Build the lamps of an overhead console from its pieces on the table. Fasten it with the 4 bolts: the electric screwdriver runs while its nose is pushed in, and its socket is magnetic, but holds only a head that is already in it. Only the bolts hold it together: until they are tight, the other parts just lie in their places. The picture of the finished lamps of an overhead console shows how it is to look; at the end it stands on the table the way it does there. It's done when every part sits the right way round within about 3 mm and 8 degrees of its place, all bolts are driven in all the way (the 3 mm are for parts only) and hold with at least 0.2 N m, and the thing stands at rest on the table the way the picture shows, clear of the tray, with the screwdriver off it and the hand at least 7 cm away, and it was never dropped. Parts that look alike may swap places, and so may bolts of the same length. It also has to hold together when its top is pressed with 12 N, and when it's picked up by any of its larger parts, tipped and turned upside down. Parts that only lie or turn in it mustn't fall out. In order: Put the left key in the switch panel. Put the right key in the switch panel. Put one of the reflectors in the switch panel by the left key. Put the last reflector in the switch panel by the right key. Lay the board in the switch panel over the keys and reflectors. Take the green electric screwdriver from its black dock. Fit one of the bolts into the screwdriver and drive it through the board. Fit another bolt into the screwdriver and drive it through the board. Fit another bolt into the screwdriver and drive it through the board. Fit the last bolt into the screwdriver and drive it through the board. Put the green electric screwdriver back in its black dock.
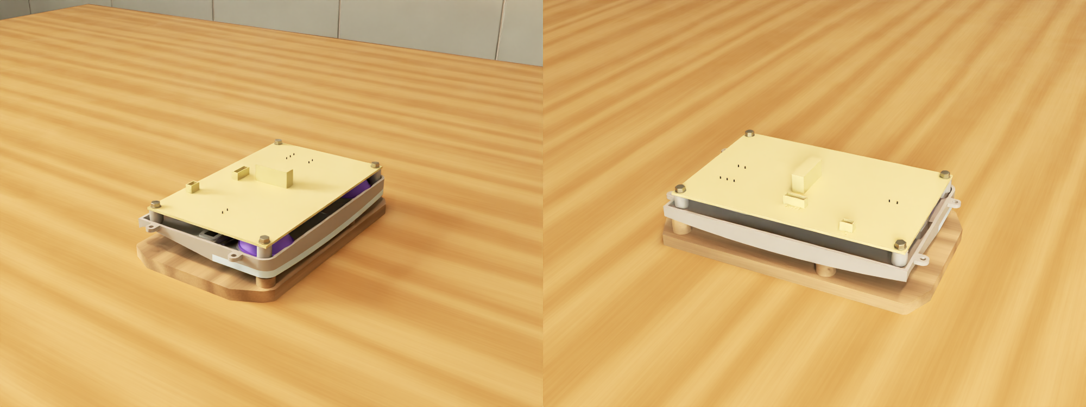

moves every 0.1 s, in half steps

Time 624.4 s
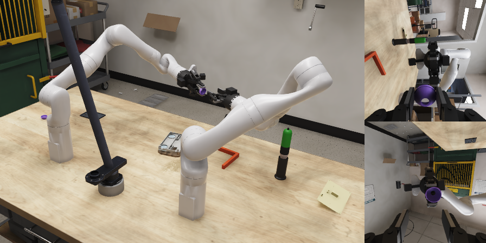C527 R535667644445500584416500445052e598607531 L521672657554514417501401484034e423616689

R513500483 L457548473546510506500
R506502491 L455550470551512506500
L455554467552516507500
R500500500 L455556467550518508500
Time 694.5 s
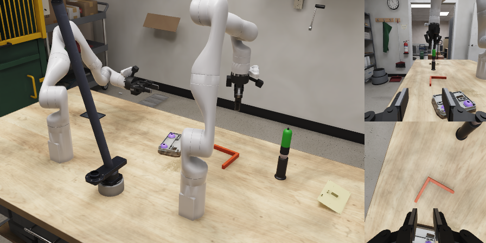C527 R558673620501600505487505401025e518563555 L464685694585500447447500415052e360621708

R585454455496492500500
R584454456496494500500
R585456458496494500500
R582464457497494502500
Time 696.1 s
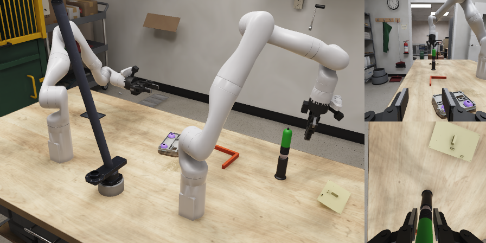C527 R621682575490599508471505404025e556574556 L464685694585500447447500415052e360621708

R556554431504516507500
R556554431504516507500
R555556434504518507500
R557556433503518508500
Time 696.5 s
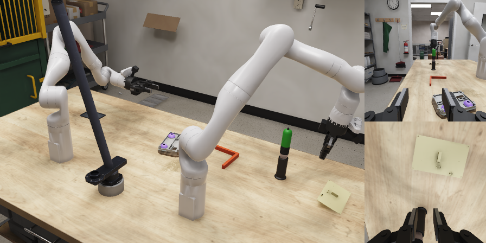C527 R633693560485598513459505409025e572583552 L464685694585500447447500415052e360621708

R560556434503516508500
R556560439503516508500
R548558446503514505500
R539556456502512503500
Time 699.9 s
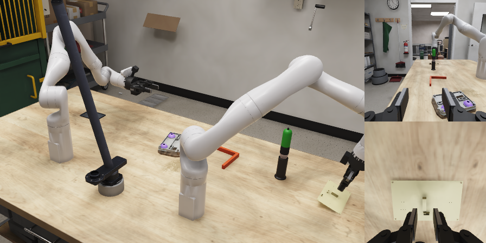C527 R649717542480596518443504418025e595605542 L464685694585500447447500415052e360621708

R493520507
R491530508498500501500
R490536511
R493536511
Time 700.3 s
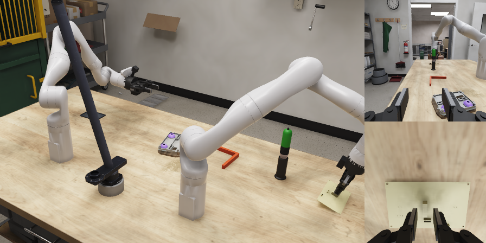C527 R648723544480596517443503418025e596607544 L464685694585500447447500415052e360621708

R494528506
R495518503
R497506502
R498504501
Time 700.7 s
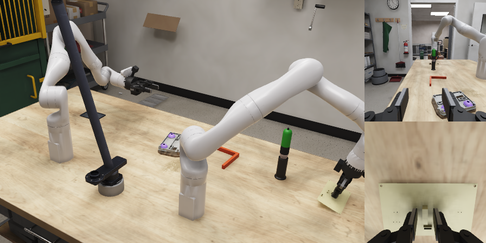C527 R647727545480596517443503418025e597608545 L464685694585500447447500415052e360621708

hold
hold
R500500500501500502489
hold
R500500500500500500500
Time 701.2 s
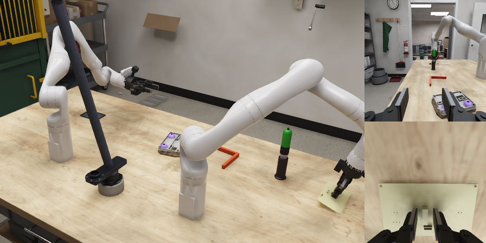C527 R647727545479596518443503418020e597609544 L464685694585500447447500415052e360621708

R500500500
R500500500500500500496
hold
hold
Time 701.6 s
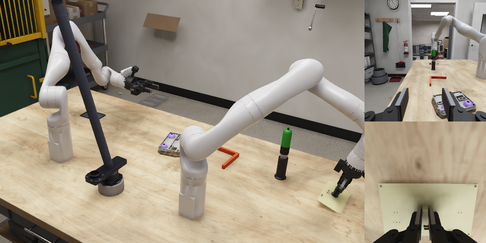C527 R647727545479596518443503418011e597608544 L464685694585500447447500415052e360621708

hold
R500500500500500500490
hold
hold
hold
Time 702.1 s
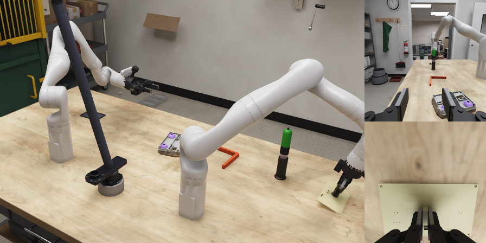C527 R647727545479596518443503418007e597609544 L464685694585500447447500415052e360621708

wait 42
R500498500 L498500501502500499533
R500496500 L496502500503500501500
R500488500 L484506505506500506500
R500478500 L470512509512500511500e499466484
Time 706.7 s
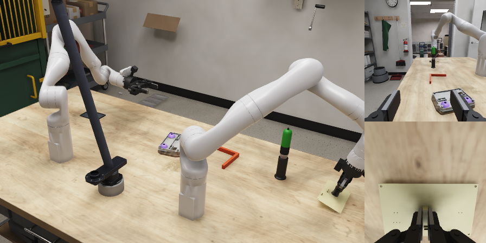C527 R647726545479596518443503418007e597608544 L463686694585503447447501415075e360620707

R497468499500498500500 L452518514521502518500
R491460496500496500500 L438524514529504524500
R480456494501492497500 L423530520535504530500
R467454490502486496500 L412536525541504535500
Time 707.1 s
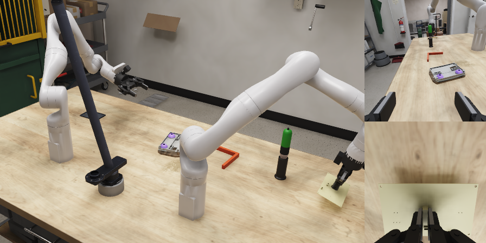C527 R645718544480596517446504416007e593602544 L450691698582527449445509417085e358606699

R452460488502480496500 L406536527544508539500
R437466486502476496500 L401534530544510539500
R425472486504472495500 L401534530542512540500
R424474484505470492500 L399536531540512541500
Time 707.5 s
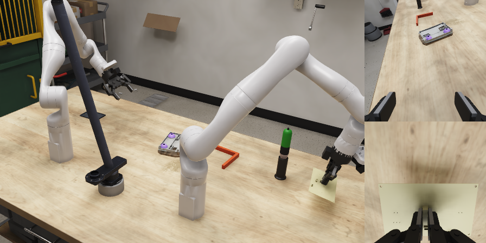C527 R630710541481597516465509407007e582589542 L426700705563567461435519427085e359590687

R422478481503470493500 L401536530540514541500e535444443
R419480480503470493500 L396534530540516544500
R419480480504470495500 L397532528538516545500
R421478479504470495500 L395532529536516546500
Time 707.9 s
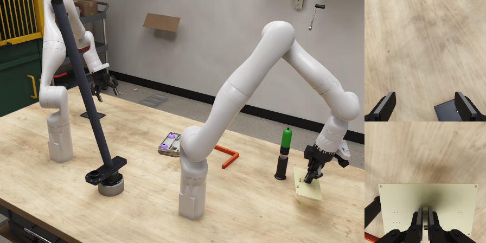C527 R612706536483597515487513402007e569577538 L403707711536591478422516439085e365580675

R423476483503470493500 L403532526533518545500
R420474487503468493500 L413534524531516542500
R421476498503464493500 L427536520525514536500
R420482513503462493500 L443536515518512529500
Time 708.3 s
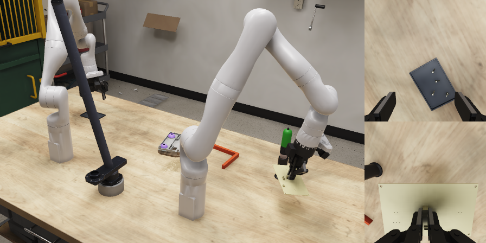C527 R595701535485598514513516402007e553568533 L385715716508600495413504451085e371575669

R420490531503456493500 L463532509513508520500
R422496549505452492500 L479528504508504512500
R422502564504448491500 L493520500504502507500
R424504574505446490500 L499514498
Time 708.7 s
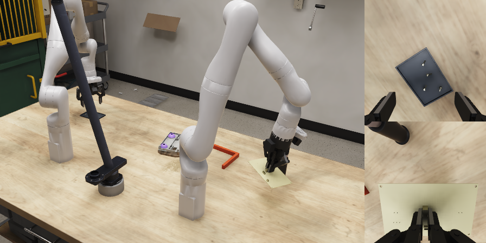C527 R578700546487598511549516414007e538563532 L381720717500600500412500453085e375576670

R427504579505446490500
R431506582504446491500
R428506581504444491500 L500500500
R423506580505444492500
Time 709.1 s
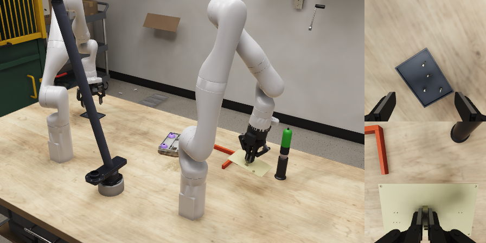C527 R562702564490599508581513443007e529560533 L381720717500600500412500453085e376577671

R424508579505444492500
R429508578505444492500
R427506579505444492500
R422504583503444493500
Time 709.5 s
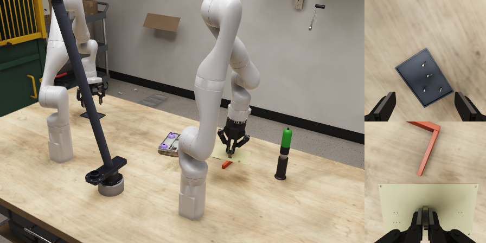C527 R546704581492599507598509482007e525560537 L381720717500600500412500453085e376577671

R422504583503444493500
R424506579501444494500
R425508576501444494500
R425506576501444494500
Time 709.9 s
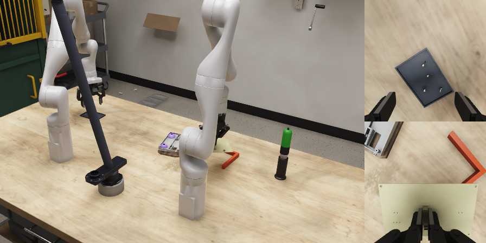C527 R531705596494600505598505519007e525562546 L381720717500600500412500453085e376577671

R425506576501444494500
R424506579501444494500
R425506580500444496500
R427504582500444496500
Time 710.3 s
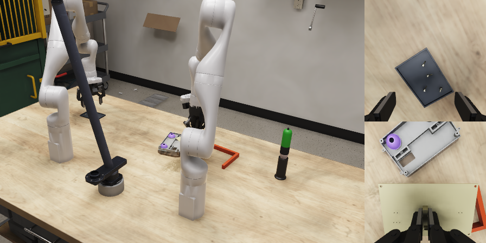C527 R513706615497600502578501562007e524566561 L381720717500600500412500453085e376577671

R428504581500444496500
R430506580500444496500
R436514574500448496500
R444520564500456496500
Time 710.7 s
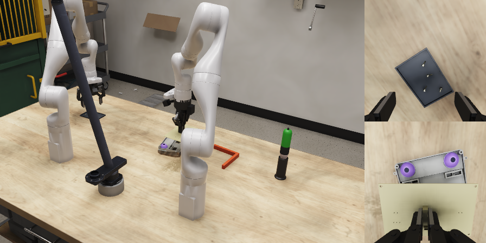C527 R498708632500600501548499588007e522573577 L381720717500600500412500453085e376577671

R456524549499466498500
R468526535500474500500
R480526520500484500500
R490522511
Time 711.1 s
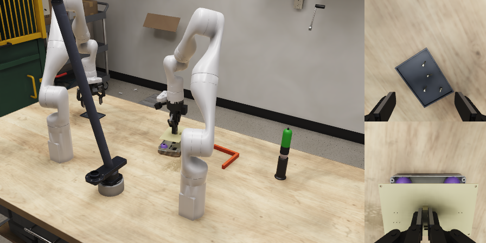C527 R492713638500600500532500595007e519580587 L381720717500600500412500453085e376577671

R496516505500498500500
R500510500
hold
hold
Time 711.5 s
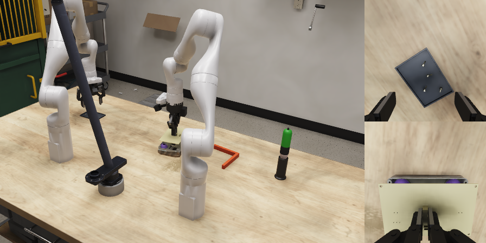C527 R492716639500600500531500595007e519581589 L381720717500600500412500453085e376577671

hold
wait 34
R500502500
R498504501
R500506500
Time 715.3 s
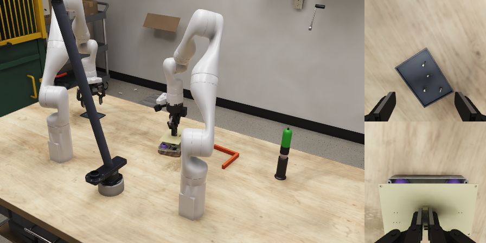C527 R492716639500600500532500595007e519581590 L381720717500600500412500453085e376577671

R500506500501500502500
R500508500
R500510500
R500512500
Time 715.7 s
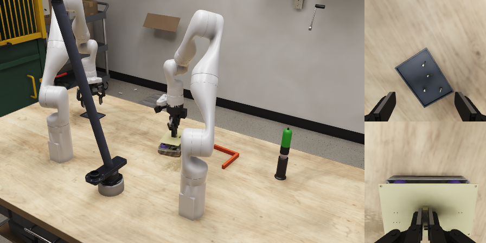C527 R492718639500600500532500595007e519582590 L381720717500600500412500453085e376577671

R500512500
R500510500
R500510500
R502510499
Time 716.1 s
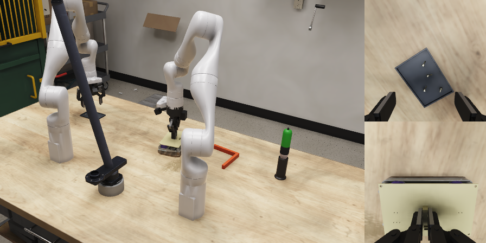C527 R492720639500600500532500595007e519583592 L381720717500600500412500453085e376577671

R501508497
R500506500
hold
R501504502
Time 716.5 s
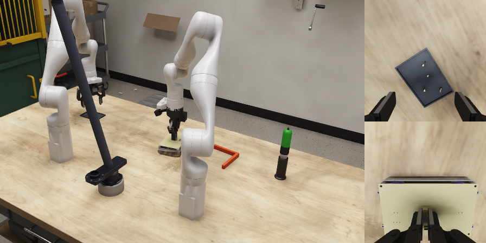C527 R492722639500600500532500595007e519584593 L381720717500600500412500453085e376577671

hold
R500504500
hold
hold
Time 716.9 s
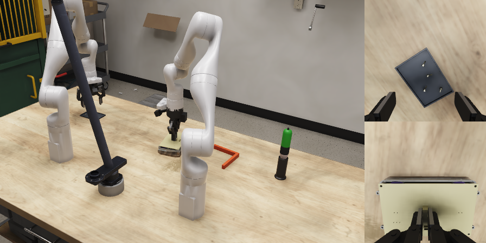C527 R492722639500600500532500595007e519584593 L381720717500600500412500453085e376577671

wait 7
R501498502
R501496502
hold
R498498501
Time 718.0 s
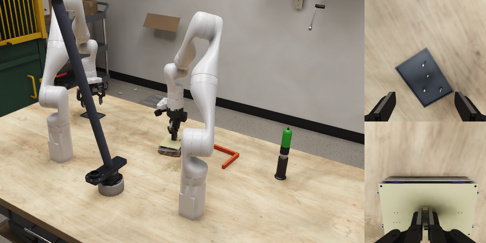C527 R492722639500600500532500595007e519584593 L381720717500600500412500453085e376577671

hold
R500502500
hold
hold
R500502500
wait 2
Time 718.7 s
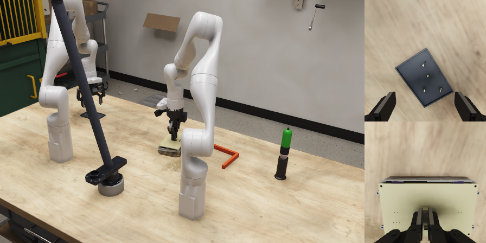C527 R492722639500600500532500595007e519584593 L381720717500600500412500453085e376577671

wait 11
R500500500500500500514
R500500500500500500513
hold
hold
hold
hold
hold
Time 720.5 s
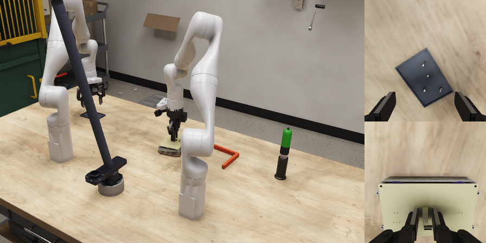C527 R492722639500600500532500595020e519584593 L381720717500600500412500453085e376577671

hold
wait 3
R500498500
R500494500
R498482501
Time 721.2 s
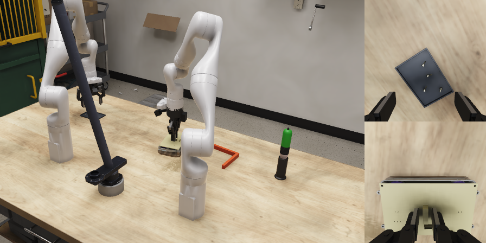C527 R492721639500600500532500595020e519584593 L381720717500600500412500453085e376577671

R498470501
R498462501
R500462500
R501472502
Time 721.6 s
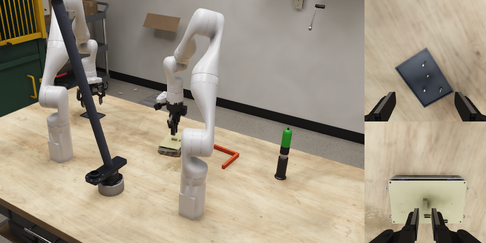C527 R491714639500600501532499595020e519580588 L381720717500600500412500453085e376577671

R501486502
R500494500
hold
hold
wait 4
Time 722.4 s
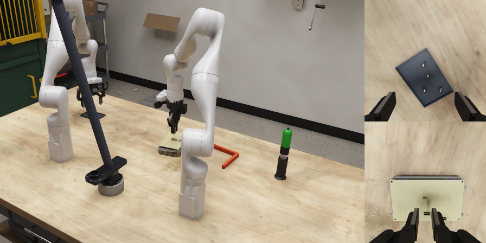C527 R492712639500600500532500595020e520580587 L381720717500600500412500453085e376577671

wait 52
R502496499
R503494498
R510486494500504500500
R519480488500508500500
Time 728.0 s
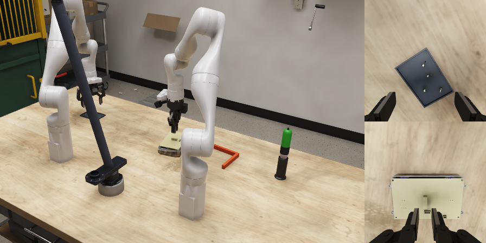C527 R492711638500600500533500595020e520579586 L381720717500600500412500453085e376577671

R534468486500516500500
R547462480500526500540
R562462470500538500540
R572464461498548501540
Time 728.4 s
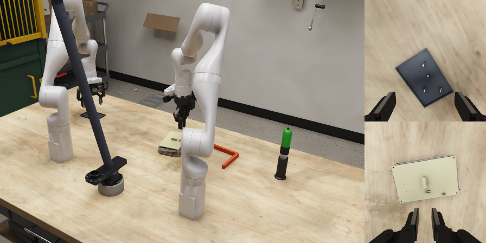C527 R502704634500600501550499587026e523573576 L381720717500600500412500453085e376577671

R579466460498556501537
R580468459500562500500
R584470456500564500500
R585470458500564500500
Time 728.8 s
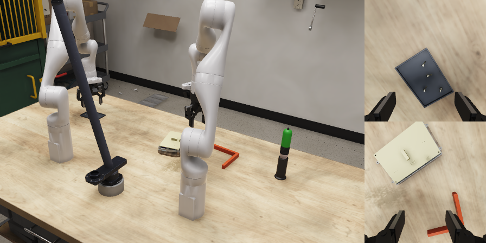C527 R520696625500600501583500556063e525567563 L381720717500600500412500453085e376577671

R585470458497564499500
R586468457497564499500
R587468454500564500500
R587470454500564500500
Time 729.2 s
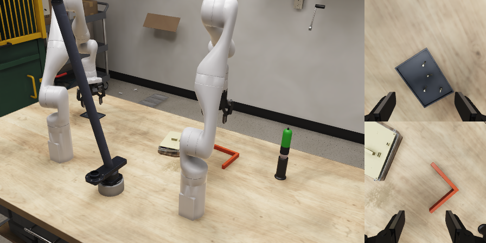C527 R539689615500600501599500510063e525563552 L381720717500600500412500453085e376577671

R585474455498564501500
R585474458499564498500
R586472457499564498500
R588468456500562500500
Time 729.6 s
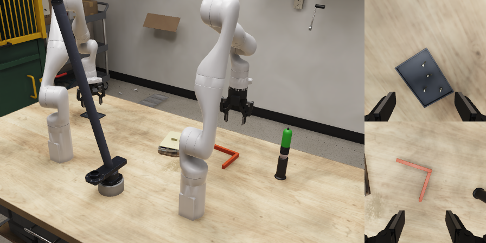C527 R557683606500600500593500462063e525562546 L381720717500600500412500453085e376577671

R587468454500564500500
R584468454497564499500
R585472455497564499500
R585474458500564500500
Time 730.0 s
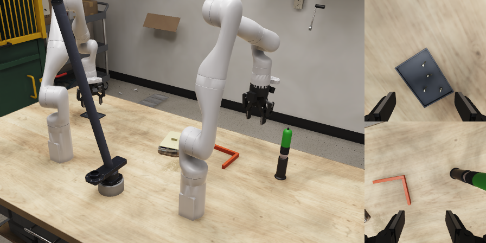C527 R576676596500600500564500423063e527562544 L381720717500600500412500453085e376577671

R585474458500562500500
R584472456500562500500
R576478459500558500500
R568484462499552498500
